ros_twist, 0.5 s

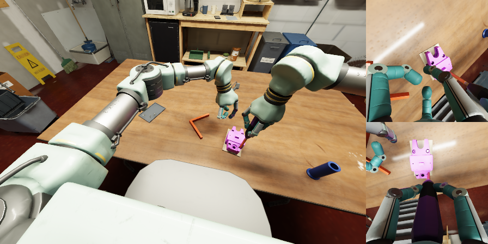R 423 -182 183, 0 0 -100, -70 -72 0, 22, tips 0 -17 146, 19 11 146, -16 8 145. L 546 -124 110, -11 -41 -91, -7 -91 42, 10, tips 0 0 147, 16 -9 108, -16 -10 108. Base. Camera 101 15 564, 61 14 -78, 22 -98 0

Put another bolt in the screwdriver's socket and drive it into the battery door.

right_twist: {linear: {x: 0.000, y: 0.000, z: 0.000}, angular: {x: 0.00, y: 0.00, z: 0.00}}
right_gripper: {position: 0.007}
right_thumb: {thumb_x: 0.000, thumb_y: 0.000, thumb_z: 0.000}
right_index: {index_x: 0.000, index_y: 0.000, index_z: 0.000}
right_middle: {middle_x: 0.000, middle_y: 0.000, middle_z: 0.000}
left_twist: {linear: {x: 0.000, y: 0.000, z: 0.000}, angular: {x: 0.00, y: 0.00, z: 0.00}}
left_gripper: {position: 0.010}
left_thumb: {thumb_x: 0.000, thumb_y: 0.000, thumb_z: 0.000}
left_index: {index_x: 0.000, index_y: 0.000, index_z: 0.000}
left_middle: {middle_x: 0.000, middle_y: 0.000, middle_z: 0.000}
cmd_vel: {linear: {x: 0.000, y: 0.000}, angular: {z: 0.000}}
